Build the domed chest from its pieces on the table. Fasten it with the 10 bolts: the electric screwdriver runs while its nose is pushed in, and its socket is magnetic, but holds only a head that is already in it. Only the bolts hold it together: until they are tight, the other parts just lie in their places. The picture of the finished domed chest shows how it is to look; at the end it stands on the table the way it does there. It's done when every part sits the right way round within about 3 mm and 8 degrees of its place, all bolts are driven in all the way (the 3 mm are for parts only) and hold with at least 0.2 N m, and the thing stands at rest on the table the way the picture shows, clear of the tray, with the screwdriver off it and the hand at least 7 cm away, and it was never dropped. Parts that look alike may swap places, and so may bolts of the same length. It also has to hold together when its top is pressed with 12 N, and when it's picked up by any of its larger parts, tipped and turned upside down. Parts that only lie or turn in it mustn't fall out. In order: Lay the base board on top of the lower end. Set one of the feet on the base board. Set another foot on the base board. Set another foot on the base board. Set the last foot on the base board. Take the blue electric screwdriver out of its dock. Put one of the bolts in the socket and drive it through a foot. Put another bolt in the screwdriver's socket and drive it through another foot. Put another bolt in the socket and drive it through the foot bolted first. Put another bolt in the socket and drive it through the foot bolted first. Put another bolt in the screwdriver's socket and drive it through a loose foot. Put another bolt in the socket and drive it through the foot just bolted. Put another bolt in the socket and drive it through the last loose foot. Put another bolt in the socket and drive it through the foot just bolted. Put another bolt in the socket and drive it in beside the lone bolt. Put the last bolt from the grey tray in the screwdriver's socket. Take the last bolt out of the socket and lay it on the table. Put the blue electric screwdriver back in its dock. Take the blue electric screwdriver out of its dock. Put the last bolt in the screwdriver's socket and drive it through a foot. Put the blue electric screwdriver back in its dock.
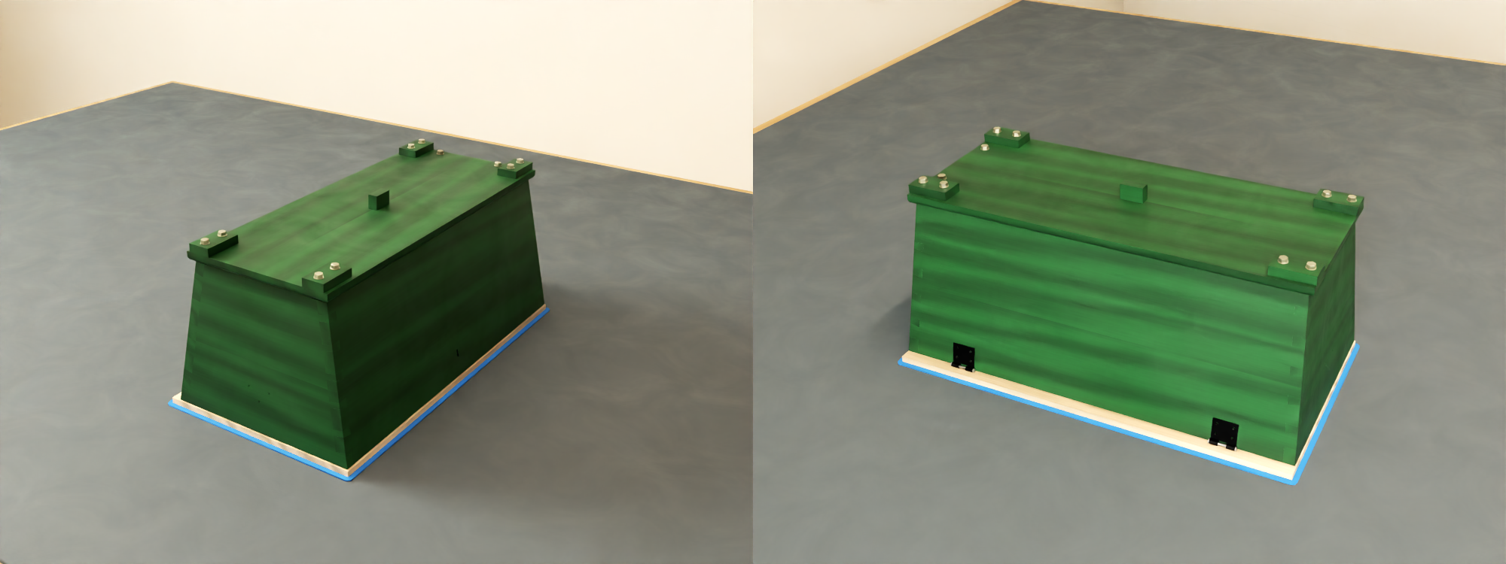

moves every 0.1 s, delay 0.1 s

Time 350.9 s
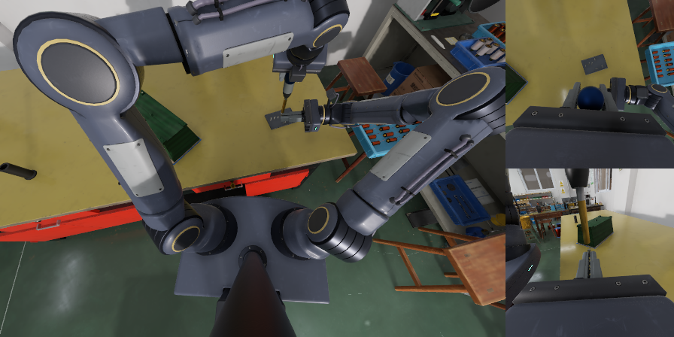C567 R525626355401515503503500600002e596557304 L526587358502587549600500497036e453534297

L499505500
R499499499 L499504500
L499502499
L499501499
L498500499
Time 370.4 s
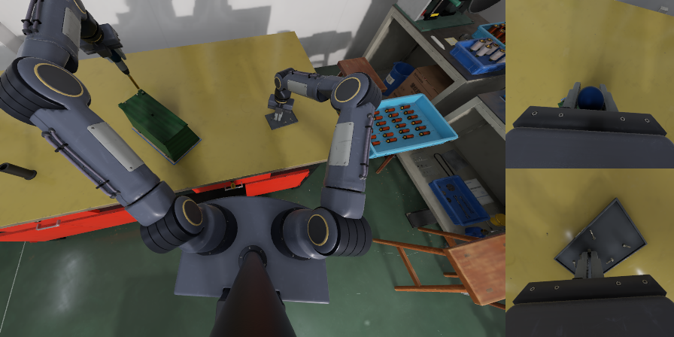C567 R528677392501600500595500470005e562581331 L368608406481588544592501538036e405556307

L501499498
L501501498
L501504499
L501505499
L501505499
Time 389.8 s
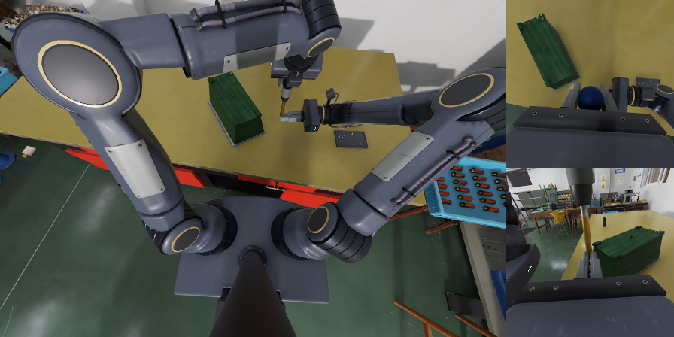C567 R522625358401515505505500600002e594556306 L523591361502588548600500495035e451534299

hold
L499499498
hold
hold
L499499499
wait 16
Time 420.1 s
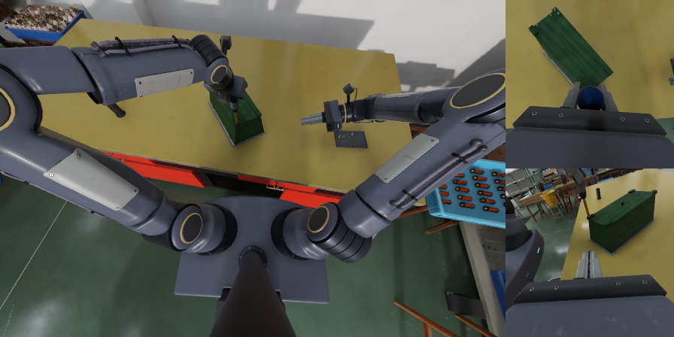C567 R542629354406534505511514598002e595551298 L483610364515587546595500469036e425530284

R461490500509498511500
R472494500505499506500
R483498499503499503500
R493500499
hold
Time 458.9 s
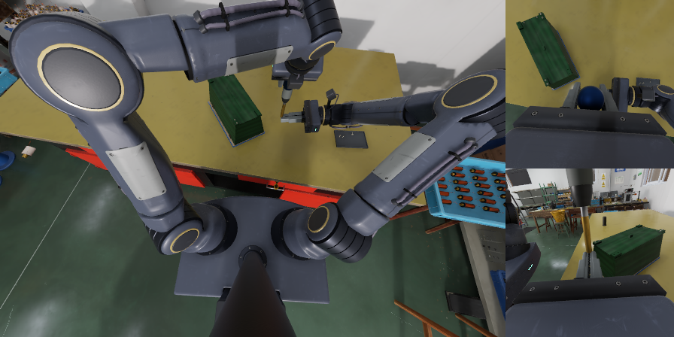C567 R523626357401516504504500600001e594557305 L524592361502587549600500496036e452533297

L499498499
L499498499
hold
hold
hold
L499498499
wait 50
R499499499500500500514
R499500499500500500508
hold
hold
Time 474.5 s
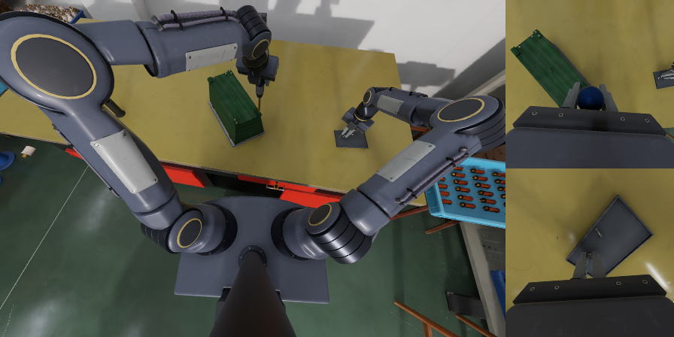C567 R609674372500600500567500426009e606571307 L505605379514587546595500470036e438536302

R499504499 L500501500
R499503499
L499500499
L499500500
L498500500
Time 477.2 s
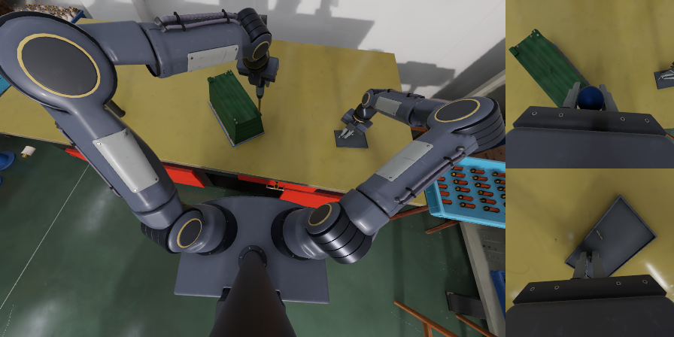C567 R609676372500600500567500426009e606572308 L505606379514588546595500470036e439536302

L499498499
L499500499
hold
L499500499
L499500499
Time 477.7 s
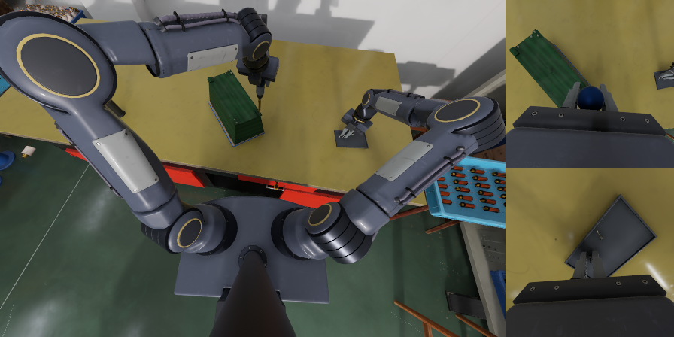C567 R609676372500600500567500426009e606572308 L505606379515587546595500470036e439536302

L499500499
L499500499
L499500499
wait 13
L499499499
L499498499
L499496498
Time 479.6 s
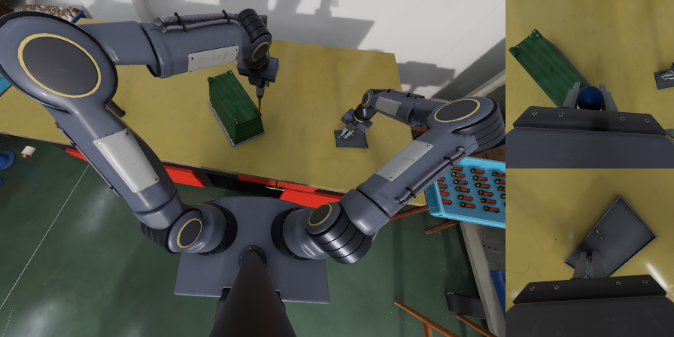C567 R609676372500600500567500426009e606573308 L505607379514587547595500470036e439536303

hold
R499499499 L499496499
hold
L499499499
hold
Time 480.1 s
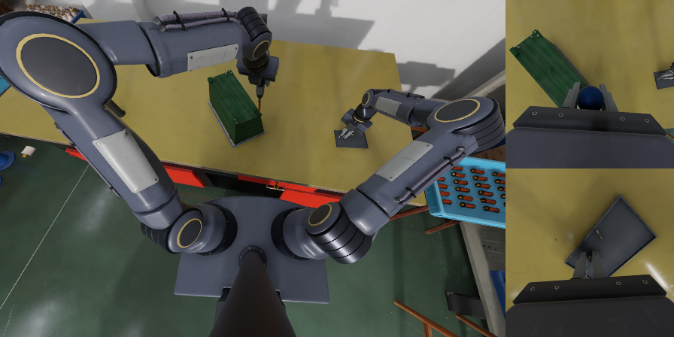C567 R609676372500600500567500426009e606572308 L505606379514587546595500470036e439536302

L499500499
L499500499
L499501499
hold
L498501499
hold
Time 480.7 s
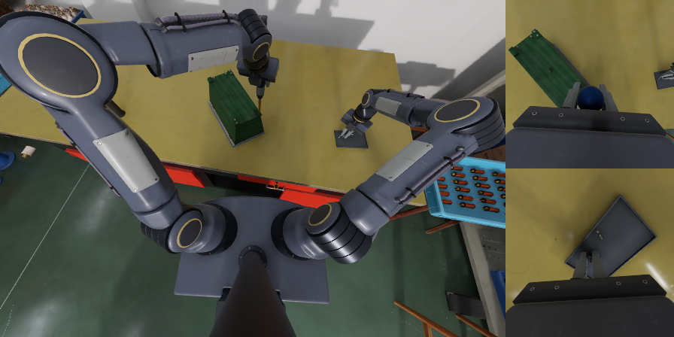C567 R609676372500600500567500426009e606572308 L505607379515587547595500470036e439536303

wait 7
L499500499
L499498499
L499496499
L499492499e496500502
L499491498
L498493499
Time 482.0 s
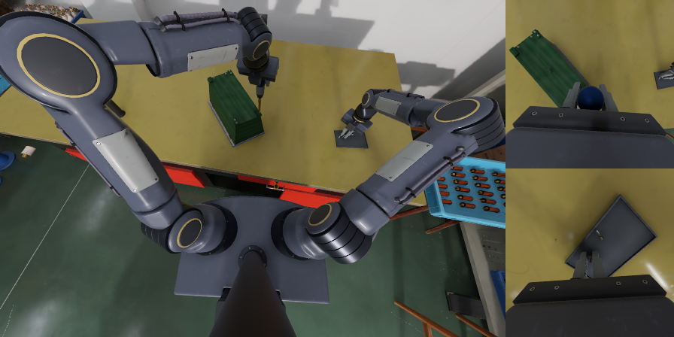C567 R609676372500600500567500426009e606572308 L505606379514587546595500470036e438536303

L499494499
hold
L499498498
hold
hold
hold
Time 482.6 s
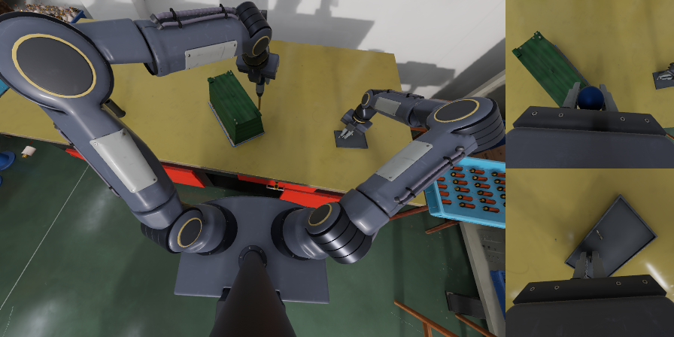C567 R609677372500600500567500426009e606573308 L505604379514587546595500470036e438536303

hold
hold
hold
hold
hold
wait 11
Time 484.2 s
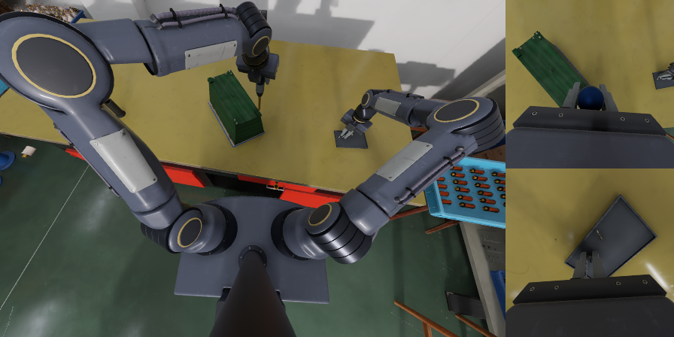C567 R609677372500600500567500426009e606573308 L505604379514587546595500470036e438536303

hold
hold
hold
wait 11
L499500498
L499501498
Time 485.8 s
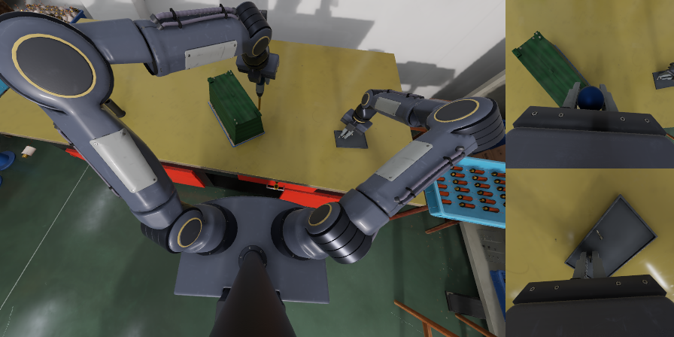C567 R609677372500600500567500426009e606573308 L505604379514587546595500470036e438536303

L498502497
L498502498
L499501499
L499501499
L499501499
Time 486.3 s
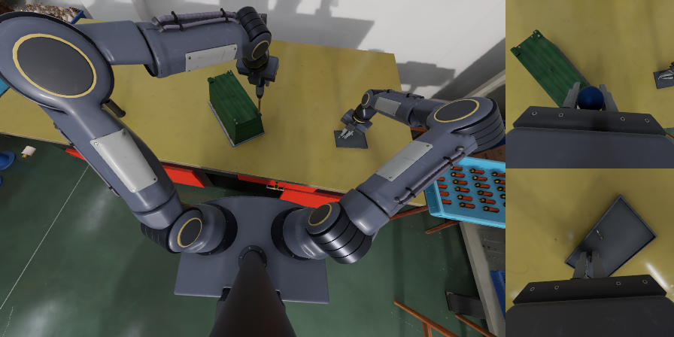C567 R609677372500600500567500426009e606573308 L505606379514587546595500470036e438536303

hold
L499500499
L499500500
L499500500
L499500500
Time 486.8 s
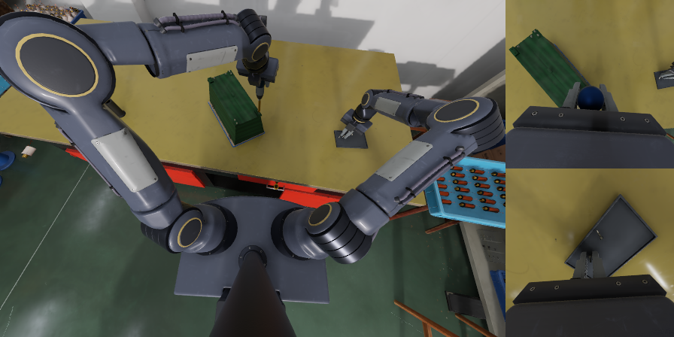C567 R609677372500600500567500426009e606573308 L505607379514587546595500470036e438536303

hold
L499500499
L499500498
hold
L499501499
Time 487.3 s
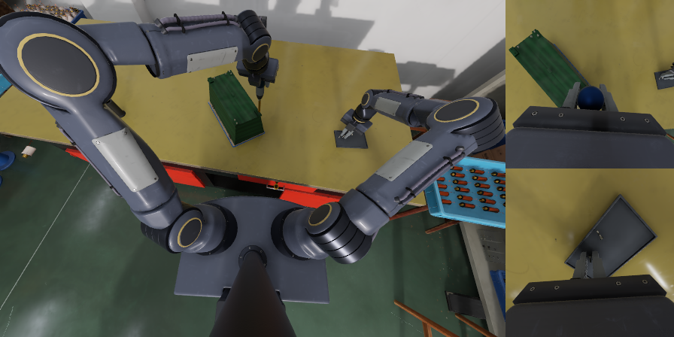C567 R609677372500600500567500426009e606573308 L505607379515587547595500470036e438536303

L499501499
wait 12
L499500499
L499498498
L499497498
L499496498
L499496499
hold
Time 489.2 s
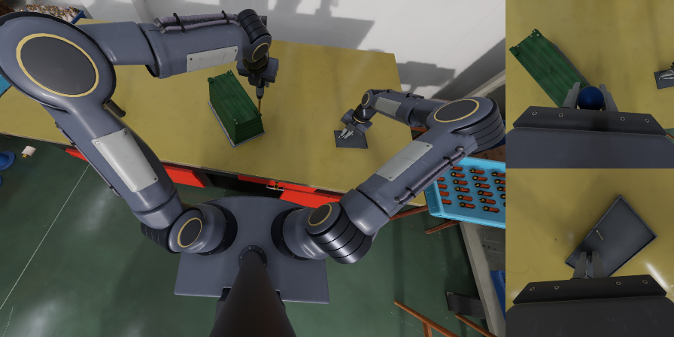C567 R609677372500600500567500426009e606573308 L505607379514587546595500470036e438536303

L499499499
L499500499
L499501499
L499501498
hold
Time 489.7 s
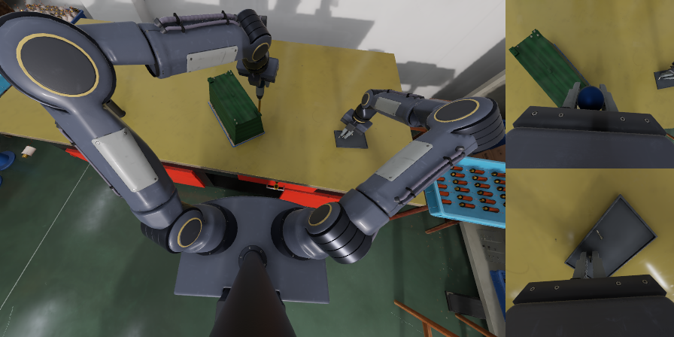C567 R609677372500600500567500426009e606573308 L505607379515587546595500470036e438536303

L499500499
hold
hold
hold
hold
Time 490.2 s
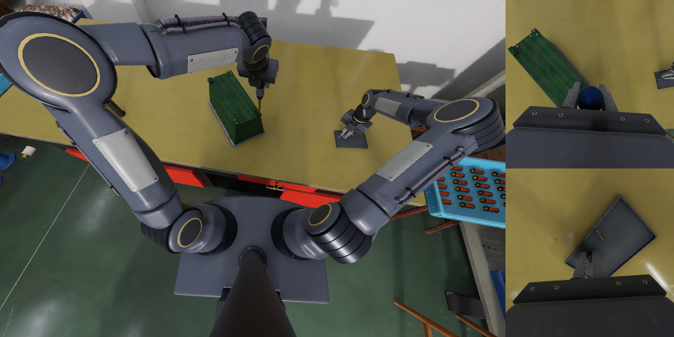C567 R609677372500600500567500426009e606573308 L505608379514587546595500470036e438536303

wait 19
L498499499
L498500499
L498501499
hold
L499500499
L500500499
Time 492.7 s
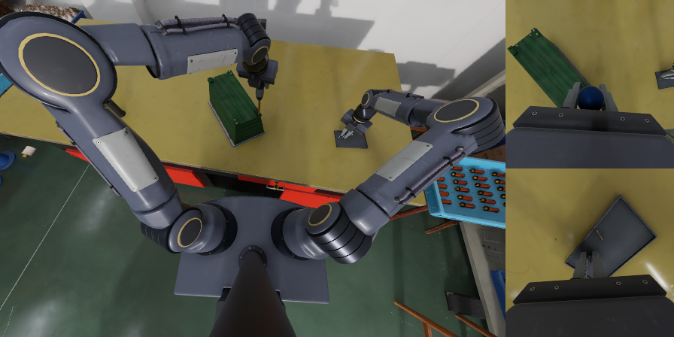C567 R609677372500600500567500426009e606573308 L505609379514587546595500470036e438536303

hold
L499500499
hold
hold
hold
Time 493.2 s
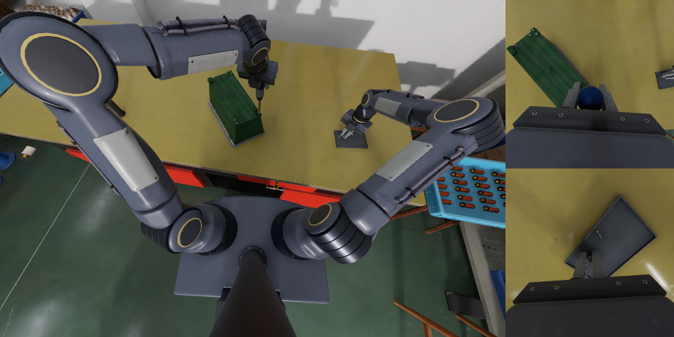C567 R609677372500600500567500426009e606573308 L505609379515587546595500470036e438537304

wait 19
L498500499
L497500499
L496500499
hold
hold
hold
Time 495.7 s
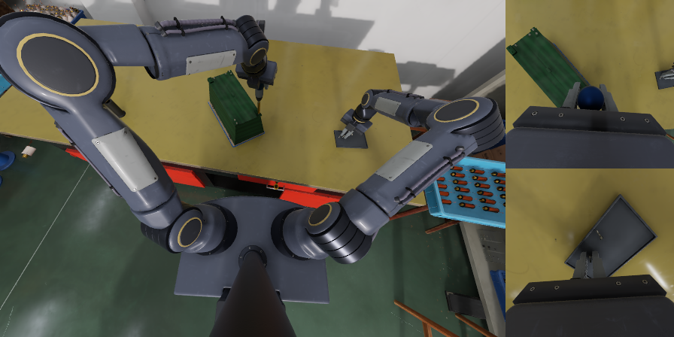C567 R609677372500600500567500426009e606573308 L504609379515587547595499470036e438536303

L499499499
L500499499
hold
L500499499
hold
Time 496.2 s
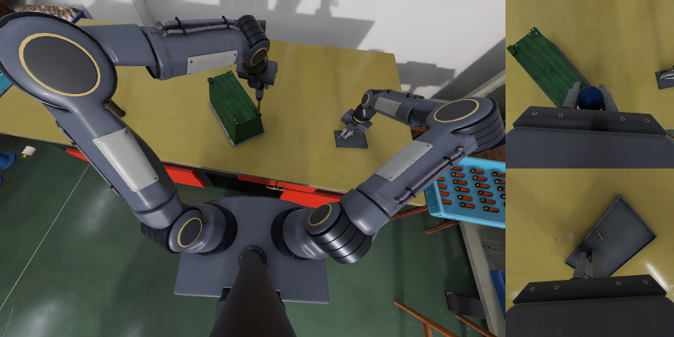C567 R609677372500600500567500426009e606573308 L504609379515587546595500470036e438537304

hold
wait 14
L499500499
L499502499
L499504499
L499505499
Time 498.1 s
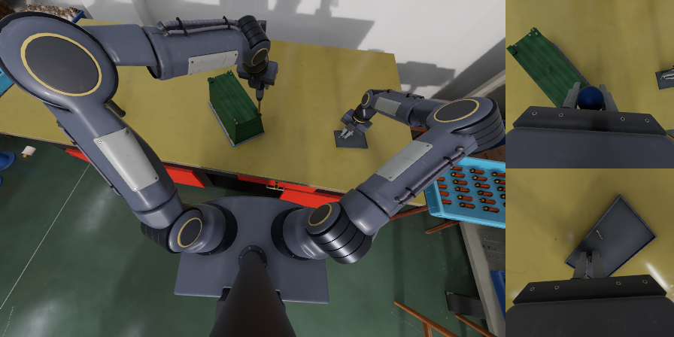C567 R609677372500600500567500426009e606573308 L505610379515587547595500470036e438537304

hold
L499504499
L499505499
hold
hold
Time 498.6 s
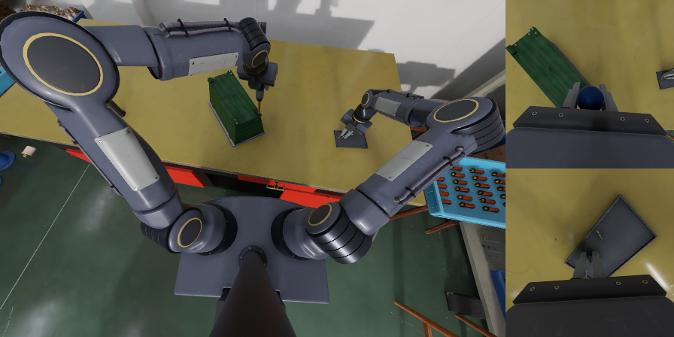C567 R609677372500600500567500426009e606573308 L505610380514587547595500470036e438537304

hold
hold
Le504499498
L498504499
L499505499
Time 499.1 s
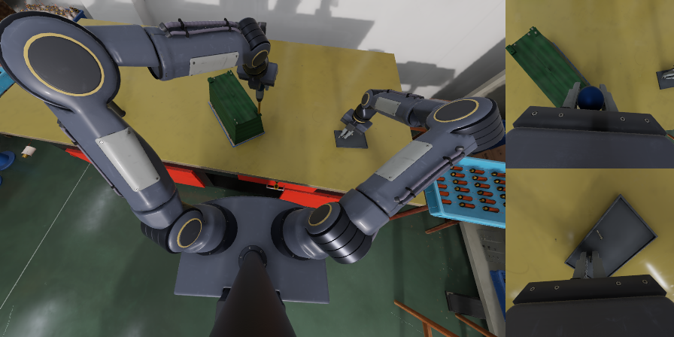C567 R609677372500600500567500426009e606573308 L505610379515587547595500470036e439536304

hold
hold
L498505499
hold
L499505499
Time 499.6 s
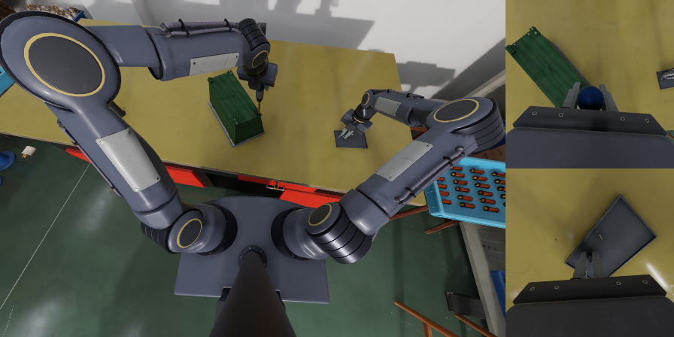C567 R609677372500600500567500426009e606573308 L505611380515587547595500470036e439536303

R499499500500500500497
L499506499
hold
hold
R500499499
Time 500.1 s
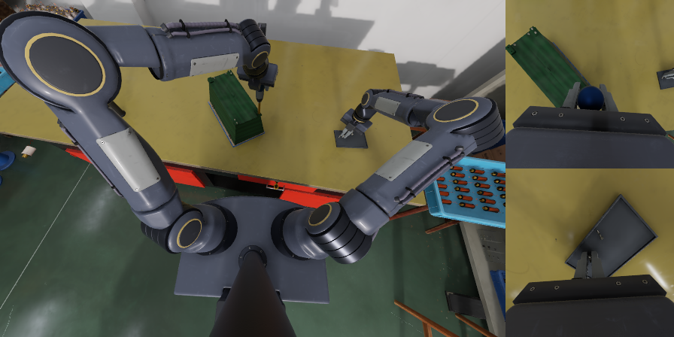C567 R610675368500600500566500425006e607571304 L506609376515587547595500469036e440534301

hold
R500499499500500499497
R500499498
R501499497500500500500
R502499496 L499506499
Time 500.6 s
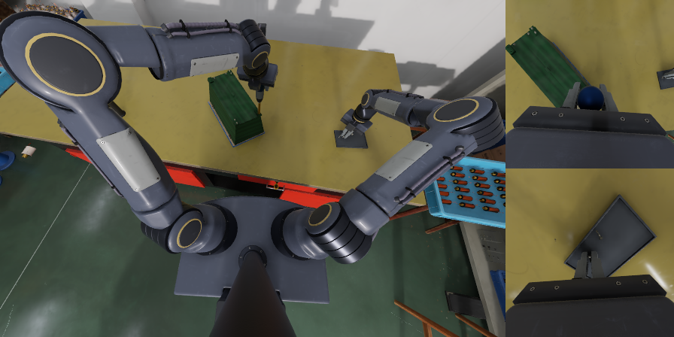C567 R610677372501600500567500426006e606573308 L505611380514587547595500470036e440536303

R502499496
R502499497
R501499498500500500504
hold
hold
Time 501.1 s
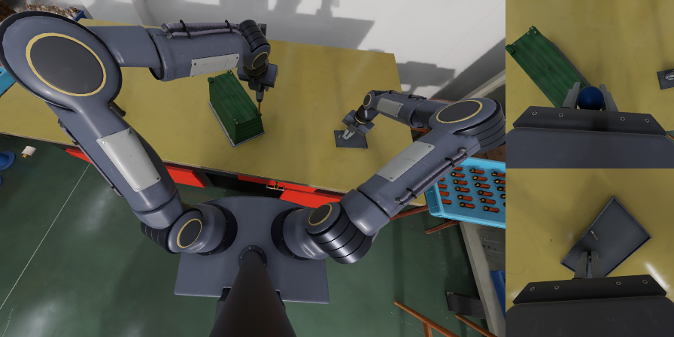C567 R611677371500600500567500426006e607572307 L505611380514587547595500470036e440536304

hold
R498499499 L498506499
R497499498
R496499497
R495499496
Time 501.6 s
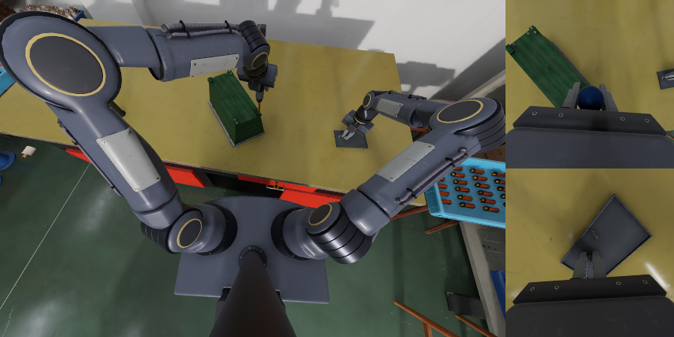C567 R610677370500600500567500426010e607572307 L505611380515587547595500470036e439536304

R494499495
R495500496
R497500497
L499506499
L499506499500501500500
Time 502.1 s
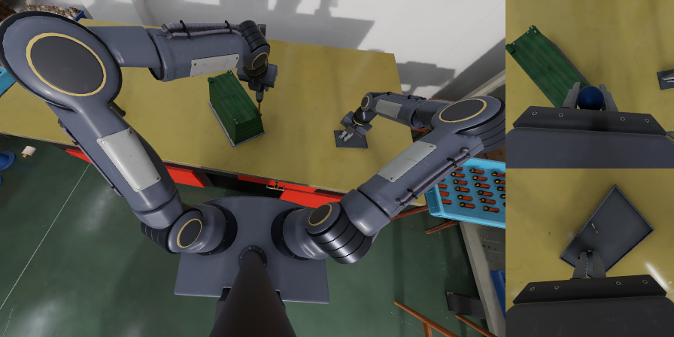C567 R608677369500600500567500426010e606571306 L505611380514587547595500470036e440536304

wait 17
R499500499500500500490
hold
hold
hold
hold
hold
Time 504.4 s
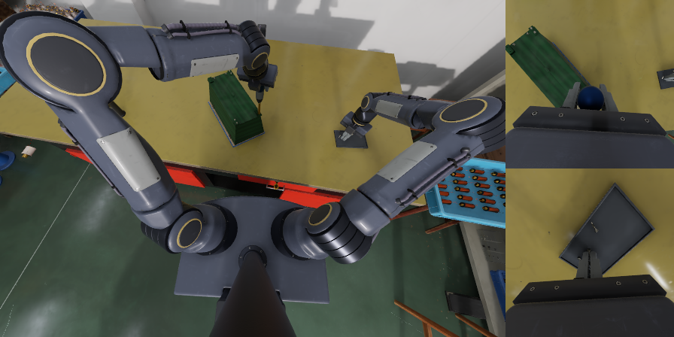C567 R609675364500600500566500425001e607569302 L506610376515587547595500469036e440534301

R499496499500501500500
R499490499500502500500
R494481499500507502500
R487471498499515506500
R480468497498525509500
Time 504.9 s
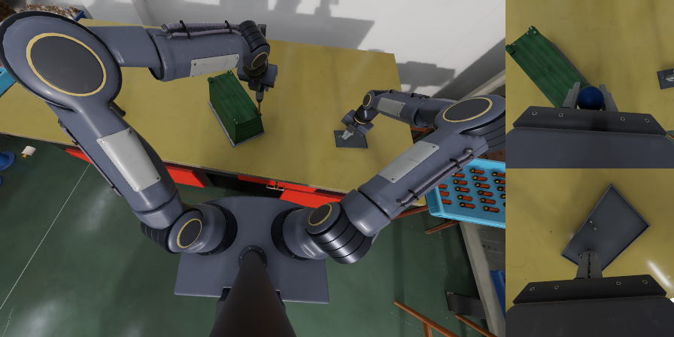C567 R608671364499600500562501422002e606566301 L506610376515587547595500469036e440534301

R475473496496533512500
R471478495494539514500
R469482495493541515500
R468484495490541516500
R469486496488540516500
